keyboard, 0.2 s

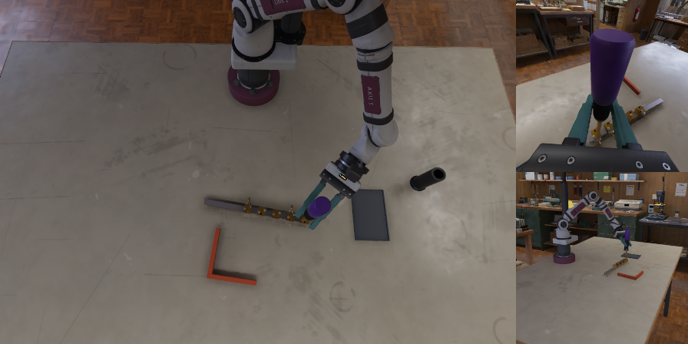R 121 627 86, -56 50 -66, -76 0 65, 29. Camera 781, 1 95 30, 100 -1 0

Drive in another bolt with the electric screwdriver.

> x29
